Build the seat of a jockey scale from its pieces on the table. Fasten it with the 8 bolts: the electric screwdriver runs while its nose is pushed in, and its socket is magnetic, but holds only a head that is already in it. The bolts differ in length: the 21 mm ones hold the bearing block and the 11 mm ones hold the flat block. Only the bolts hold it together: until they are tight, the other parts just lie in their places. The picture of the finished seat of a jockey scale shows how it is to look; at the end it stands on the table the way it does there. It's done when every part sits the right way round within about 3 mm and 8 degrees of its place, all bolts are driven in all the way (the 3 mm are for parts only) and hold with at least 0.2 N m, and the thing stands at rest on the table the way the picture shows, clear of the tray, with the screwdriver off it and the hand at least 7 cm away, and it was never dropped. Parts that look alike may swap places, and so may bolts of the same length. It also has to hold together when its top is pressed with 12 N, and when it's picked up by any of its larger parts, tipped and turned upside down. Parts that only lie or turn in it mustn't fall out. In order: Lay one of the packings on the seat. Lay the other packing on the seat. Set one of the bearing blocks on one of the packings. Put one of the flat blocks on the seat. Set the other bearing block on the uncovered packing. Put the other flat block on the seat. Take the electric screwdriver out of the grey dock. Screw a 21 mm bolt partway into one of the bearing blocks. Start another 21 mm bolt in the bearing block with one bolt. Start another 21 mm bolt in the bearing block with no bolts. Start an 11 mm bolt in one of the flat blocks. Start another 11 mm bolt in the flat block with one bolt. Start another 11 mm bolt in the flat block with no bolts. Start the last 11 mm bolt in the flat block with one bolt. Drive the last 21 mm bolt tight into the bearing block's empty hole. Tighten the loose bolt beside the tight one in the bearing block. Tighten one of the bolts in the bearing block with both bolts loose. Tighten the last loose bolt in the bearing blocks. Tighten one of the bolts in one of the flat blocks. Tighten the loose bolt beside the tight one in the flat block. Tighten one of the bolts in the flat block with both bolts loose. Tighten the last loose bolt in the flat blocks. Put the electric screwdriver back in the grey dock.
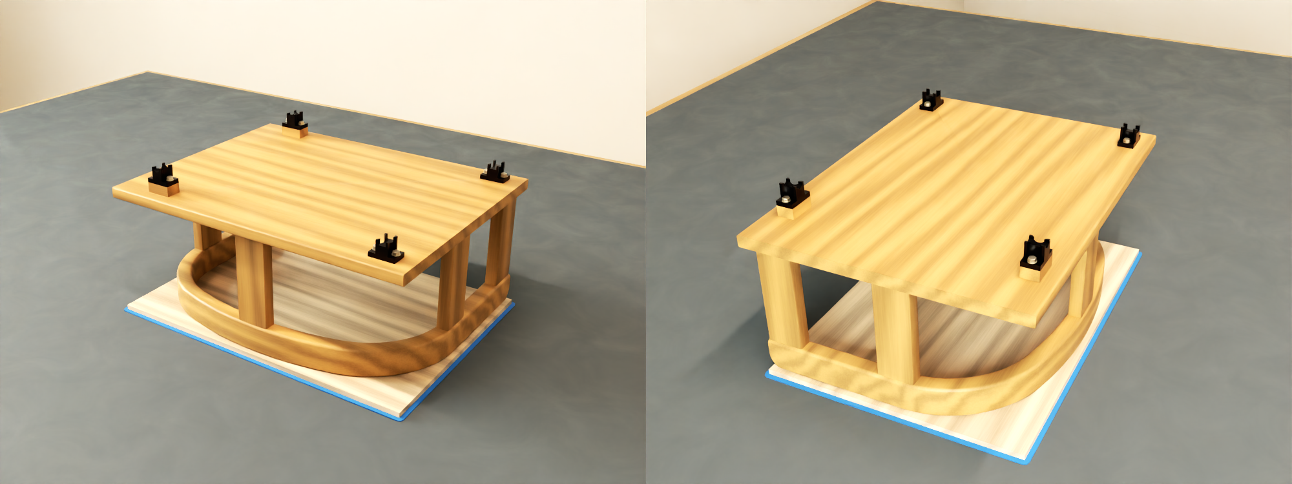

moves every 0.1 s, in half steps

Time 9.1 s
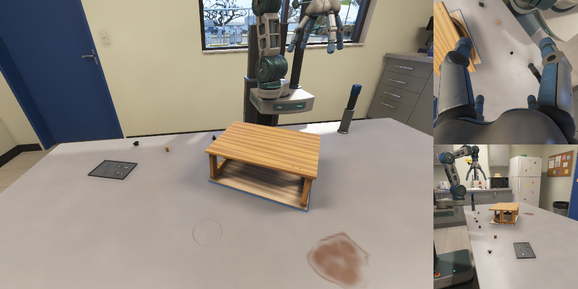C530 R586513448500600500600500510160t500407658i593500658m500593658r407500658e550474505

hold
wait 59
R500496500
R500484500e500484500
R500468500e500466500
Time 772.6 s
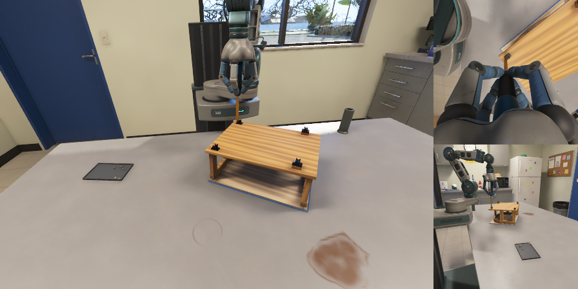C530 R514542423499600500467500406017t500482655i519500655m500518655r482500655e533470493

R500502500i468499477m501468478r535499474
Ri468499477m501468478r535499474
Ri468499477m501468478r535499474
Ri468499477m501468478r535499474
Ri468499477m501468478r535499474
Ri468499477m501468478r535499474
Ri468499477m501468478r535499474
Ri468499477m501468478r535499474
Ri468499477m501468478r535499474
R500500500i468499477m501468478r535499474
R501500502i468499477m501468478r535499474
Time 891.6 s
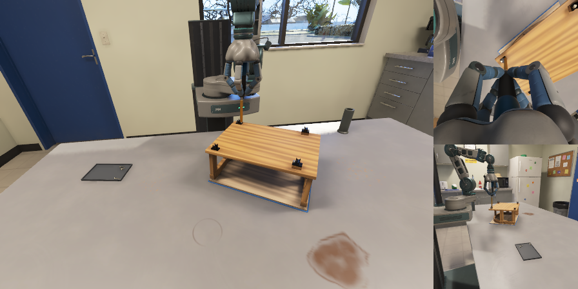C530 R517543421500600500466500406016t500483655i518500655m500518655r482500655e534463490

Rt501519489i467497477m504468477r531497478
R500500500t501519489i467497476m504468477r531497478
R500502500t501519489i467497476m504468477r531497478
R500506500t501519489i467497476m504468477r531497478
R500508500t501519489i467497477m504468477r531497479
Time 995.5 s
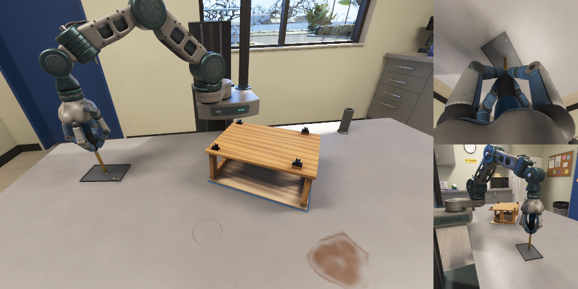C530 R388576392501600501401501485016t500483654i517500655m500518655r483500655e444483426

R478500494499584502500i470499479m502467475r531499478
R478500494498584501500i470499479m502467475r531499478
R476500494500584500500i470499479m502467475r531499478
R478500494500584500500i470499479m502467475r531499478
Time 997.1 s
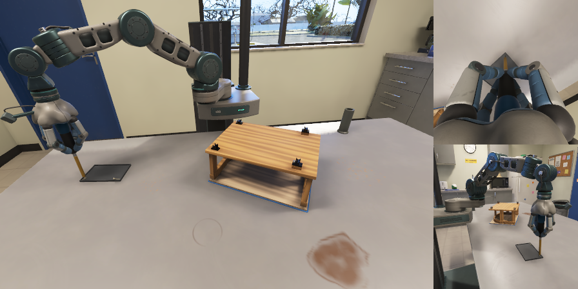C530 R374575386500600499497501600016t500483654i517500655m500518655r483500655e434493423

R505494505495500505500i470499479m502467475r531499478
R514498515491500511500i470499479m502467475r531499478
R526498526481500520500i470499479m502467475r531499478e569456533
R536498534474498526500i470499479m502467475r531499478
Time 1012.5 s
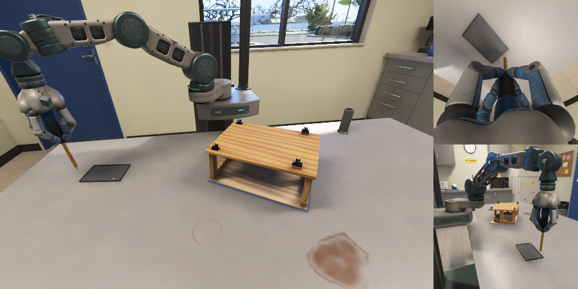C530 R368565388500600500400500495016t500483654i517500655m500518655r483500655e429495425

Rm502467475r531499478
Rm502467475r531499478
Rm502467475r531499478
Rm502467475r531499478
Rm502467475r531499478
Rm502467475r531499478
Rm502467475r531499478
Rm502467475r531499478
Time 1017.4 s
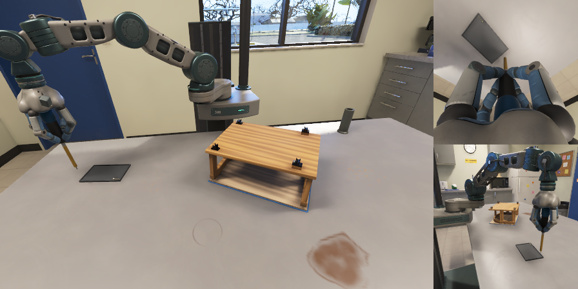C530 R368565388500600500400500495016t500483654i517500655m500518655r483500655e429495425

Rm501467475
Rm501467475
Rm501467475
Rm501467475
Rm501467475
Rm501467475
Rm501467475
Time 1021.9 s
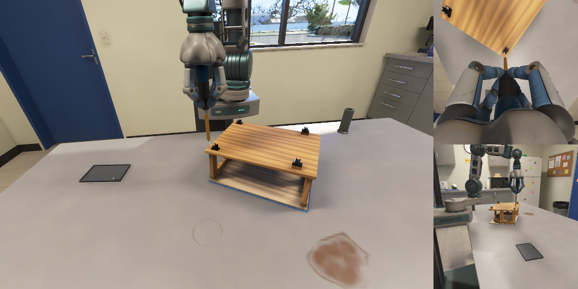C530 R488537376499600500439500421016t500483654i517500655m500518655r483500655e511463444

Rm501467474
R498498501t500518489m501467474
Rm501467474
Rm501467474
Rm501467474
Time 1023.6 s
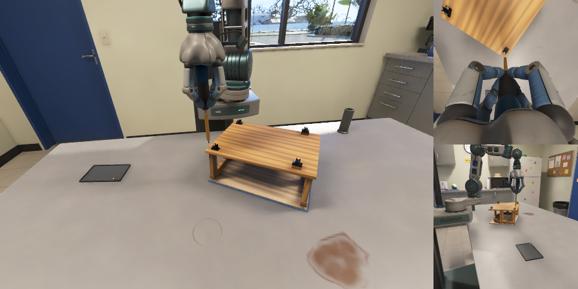C530 R488537376500600500439500421016t500483654i517500655m500518655r483500655e511463444

Rm501467474
Rm501467474
Rm501467474
Rm501467474
Rm501467474
Rm501467474
Rm501467474
Rm501467474
Rm501467474
Rm501467474
Rm501467474
Rm501467474
Rm501467474
Rm501467474
Rm501467474
Rm501467474
Rm501467474
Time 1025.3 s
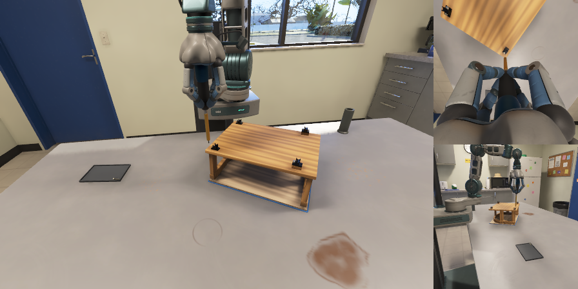C530 R488537376500600500439500421016t500483654i517500655m500518655r483500655e511463444

Rm501467474
Rm501467474
Rm501467474
Rm501467474
Rm501467474
Rm501467474
Rm501467474
Rm501467474
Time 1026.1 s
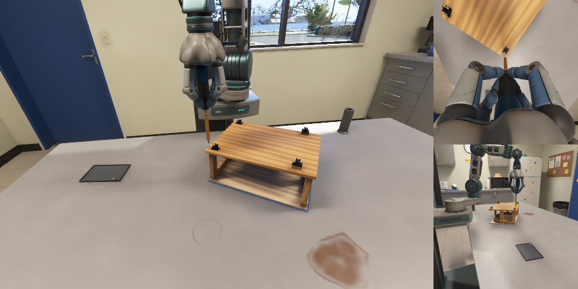C530 R488537376500600500439500421016t500483654i517500655m500518655r483500655e511463444

Rm501467474
Rm501467474
Rm501467474
Rm501467474
Rm501467474
Rm501467474
Rm501467474
Rm501467474
Rm501467474
Rm501467474
Rm501467474
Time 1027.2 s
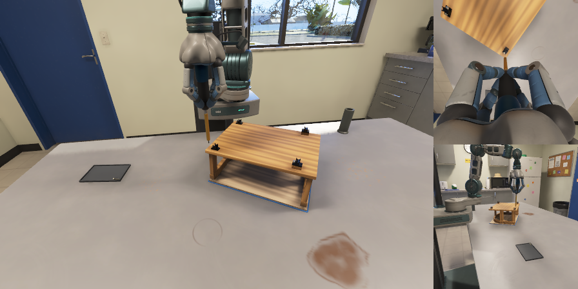C530 R488537376500600500439500421016t500483654i517500655m500518655r483500655e511463444

Rm501467474
Rm501467474
Rm501467474
Rm501467474
Rm501467474
Rm501467474
R504498499m501467474
R508498500m501467474
R515498500i471500480m501467475
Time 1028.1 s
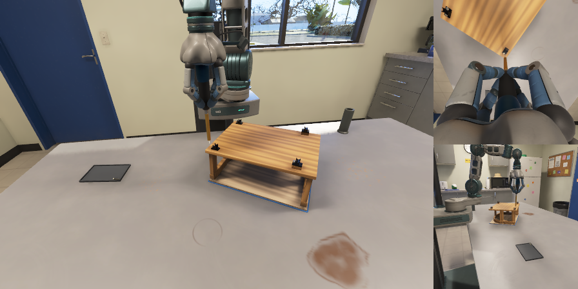C530 R488537376500600500439500421016t500483654i517500655m500518655r483500655e511463444

R521498501m501467475
R523500500m501467474
R521500501m501467474
R516502500m501467474
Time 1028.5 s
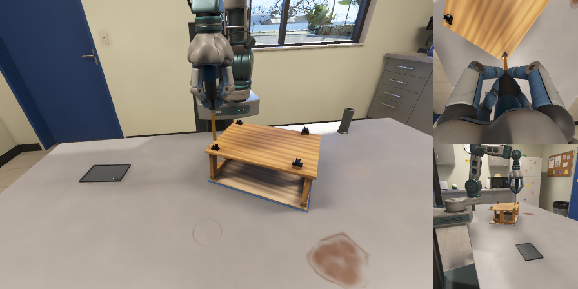C530 R493537376499600500439500421016t500483654i517500655m500518655r483500655e513463445

R510504499m501467474
R504508499m501467474
R500510500m501467474
R500510500m501467474
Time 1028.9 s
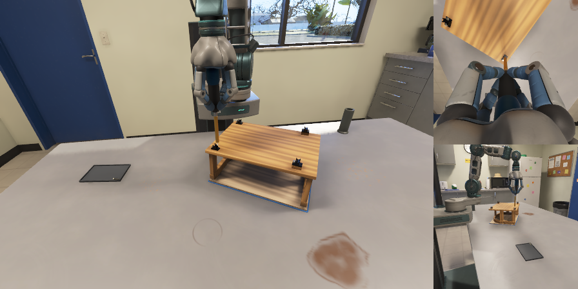C530 R494539376500600500439500421016t500483654i517500655m500518655r483500655e513463445

R500508500m501467474
R500504500m501467474
Rm501467474
Rm501467474
Rm501467474
Rm501467474
Rm501467474
Rm501467474
R499500498m501467474
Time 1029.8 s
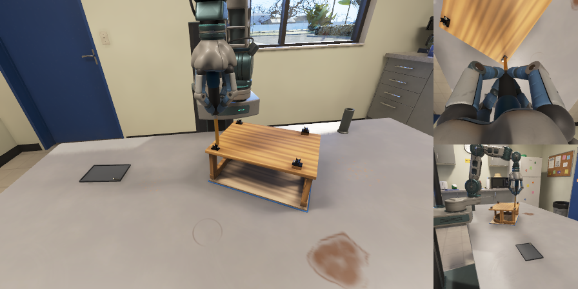C530 R494541376500600500439500421016t500483654i517500655m500518655r483500655e513463444

Rm501467474
R499500498m501467474
R502502499m501467474
R502504499m501467474
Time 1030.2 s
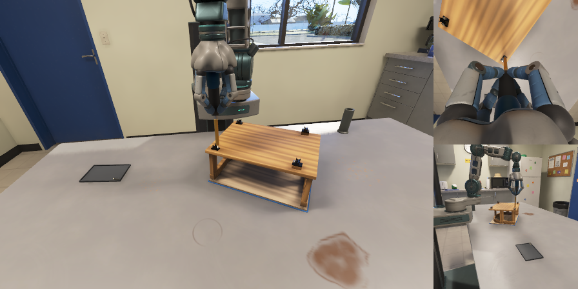C530 R494541376500600500439500421016t500483654i517500655m500518655r483500655e513463444

Rm501467474
R500502500m501467474
R500502500m501467474
R500502500m501467474
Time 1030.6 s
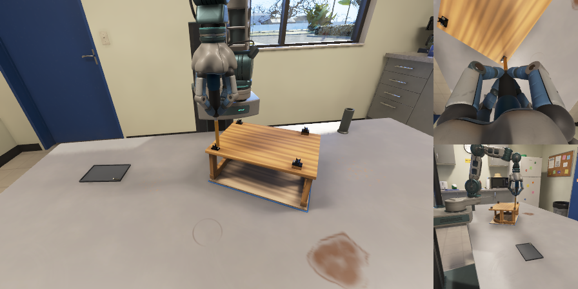C530 R494542375500600500439500421016t500483654i517500655m500518655r483500655e513463444

R500502500m501467474
Rm501467474
R501500502m501467474
Rm501467474
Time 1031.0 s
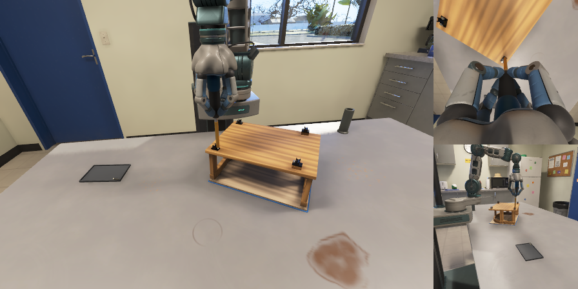C530 R494543376499600500439500421016t500483654i517500655m500518655r483500655e513463444

Rm501467474
Rm501467474
Rm501467474
Rm501467474
Rm501467474
Rm501467474
R498500501m501467474
Rm501467474
Rm501467475
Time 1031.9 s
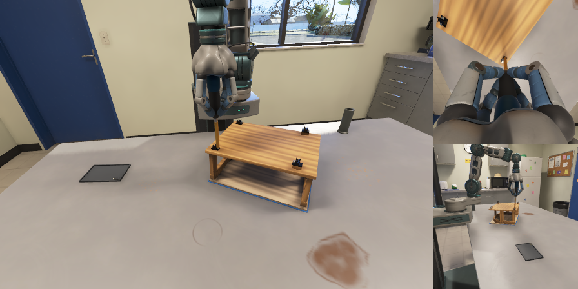C530 R494543376500600500439500421016t500483654i517500655m500518655r483500655e513463444

Rm501467475
Rm501467474
Rm501467474
Rm501467474
R500500500m501467475
R500502500m501467475
Rm501467475
Rm501467475
Rm501467475
Rm501467475
Rm501467475
Rm501467475
R500504500m501467475
R500506500m501467475
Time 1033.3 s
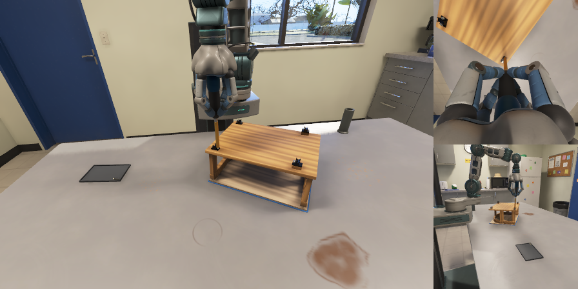C530 R494543376500600500439500421016t500483654i517500655m500517655r483500655e513463444

R500508500m501467475
R500510500m501467475
Rm501467475
Rm501467475
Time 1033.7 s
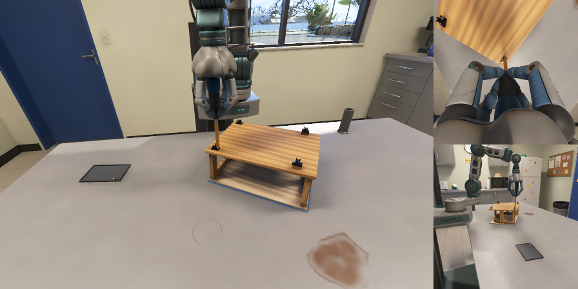C530 R494544376500600500439500421016t500483654i517500655m500517655r483500655e513463443

Rm501467475
Rm501467475
Rm501467475
Rm501467475
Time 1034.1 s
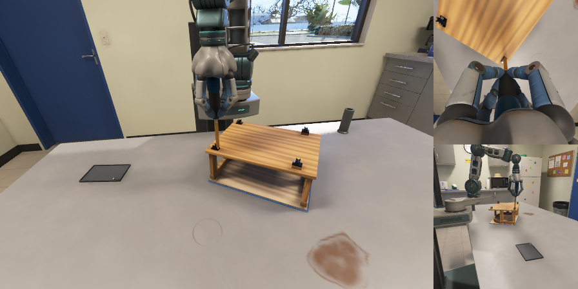C530 R494544376500600500439500421016t500483654i517500655m500517655r483500655e513463443

Rm501467475
Rm501467475
Rm501467475
Rm501467475
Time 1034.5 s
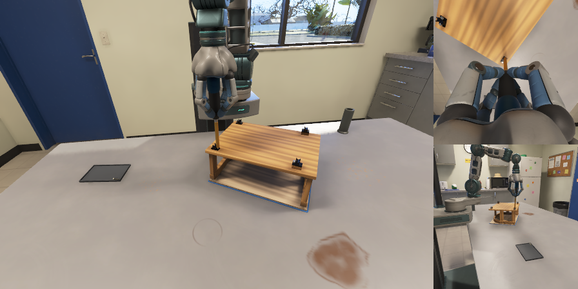C530 R494544376500600500439500421016t500483654i517500655m500517655r483500655e513463443

Rm501467475
Rm501467475
Rm501467475
Rm501467474
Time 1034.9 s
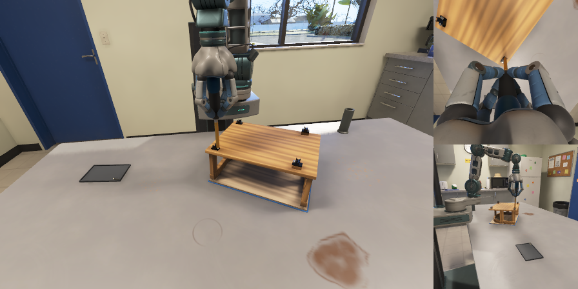C530 R494544376500600500439500421016t500483654i517500655m500517655r483500655e513463443

Rm501467475
R498500501m501467475
R500496500m501467475
R500490500m501467475
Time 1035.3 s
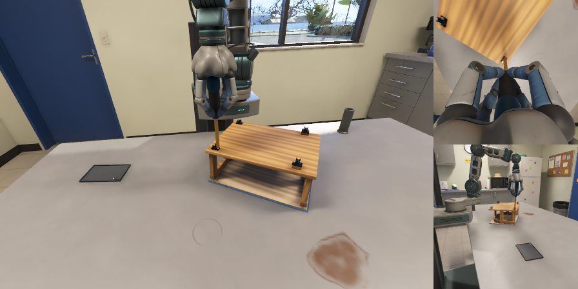C530 R494543376500600500439500421016t500483654i517500655m500518655r483500655e513463444

R502482499m501467474
R502476499m501467474
R502480499m501467474
R499486498m501467475
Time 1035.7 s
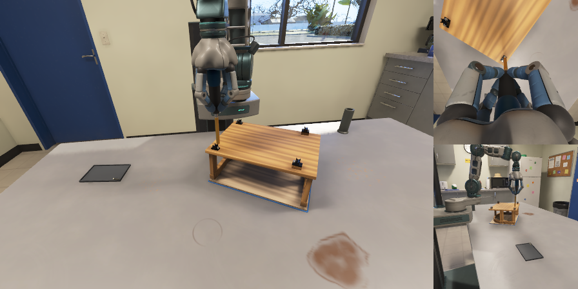C530 R495539376500600500439500421016t500483654i517500655m500518655r483500655e513463444

Rm501467475
Rm501467474
Rm501467474
Rm501467474
Rm501467474
Rm501467474
Rm501467474
Rm501467474
Rm501467474
Rm501467474
Rm501467474
Rm501467474
Rm501467474
Rm501467474
Rm501467474
Rm501467474
Rm501467474
Rm501467474
Rm501467474
Rm501467474
Rm501467474
Rm501467474
Rm501467474
Rm501467474
Rm501467474
Rm501467474
Rm501467474
Rm501467474
Rm501467474
Rm501467474
Rm501467474
Rm501467474
Rm501467474
Rm501467474
Rm501467474
Rm501467474
Rm501467474
Rm501467474
Rm501467474
R501496502m501467474
R498494501m501467474
R484490502500504500500m501467474
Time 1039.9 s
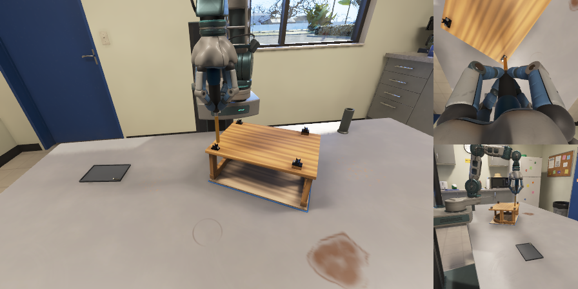C530 R495539376500600500439500421016t500483654i517500655m500518655r483500655e513463444

R463484502500508500500m501467474
R438484502500514500500m501467474
R414490505500522500500m501467474
R400496506500524500500m501467474
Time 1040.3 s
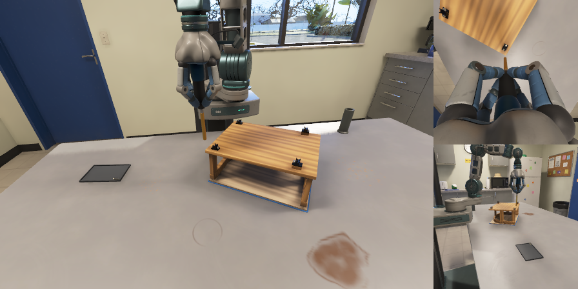C530 R482536376500600500431500428016t500483654i517500655m500518655r483500655e509463443

R394498508500524500500m501467474
R394500508500520500500m501467474
R394500506498514501500m501467474
R394500506m501466474
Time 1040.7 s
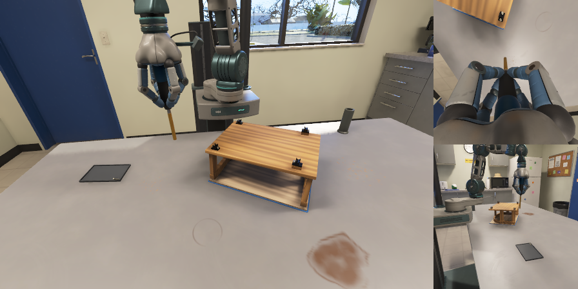C530 R459536378500600500421500439016t500483654i517500655m500518655r483500655e498464438

R398498505500496500500m501466474
R400500505500492500500m501467474
R400502506500490500500m501467474
R403512508501490502500m501467474
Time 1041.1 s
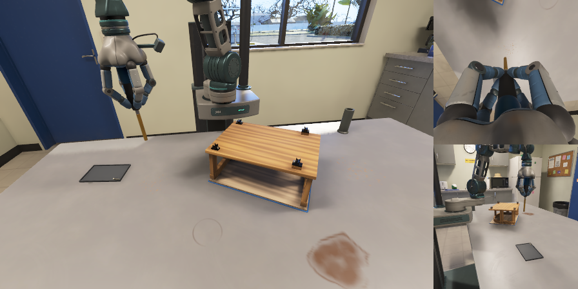C530 R437537379501600500424501435016t500483654i517500655m500518655r483500655e484466433

R408528504499490502500m501466474
R416548504498492501500m501466474
R424564504498492501500m501466474
R433574504500492500500m501466474
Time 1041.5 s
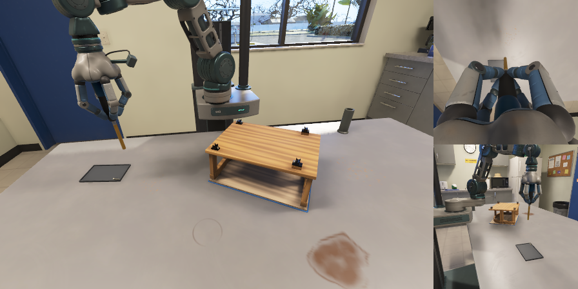C530 R418547381501600500428500430016t500483654i517500655m500518655r483500655e470470429

R436576503501490502500m501466474
R435574503499490502500m501466474e449536479
R432572502498492501500m501466474
R442566501498494501500m501466474
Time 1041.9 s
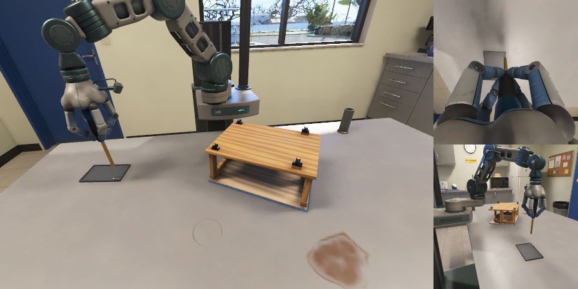C530 R404563381501600500433501425016t500483654i517500655m500518655r483500655e457478424

R459558501499494502500m501466474
R480540501m501466474
R494520500m501466474
Rm501466474
